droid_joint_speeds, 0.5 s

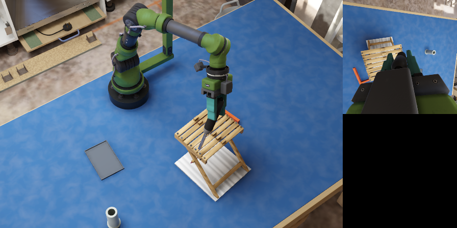R joints 3 16 24 70 -58 93 -19, 489 48 377, 42 -27 -87, 14 -92 36, 34. Camera 1139 -574 1605, -48 33 -81, 57 82 0

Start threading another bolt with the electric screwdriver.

[0.49, -0.06, -0.01, -0.07, 0.79, -0.01, -0.42, 1.00]
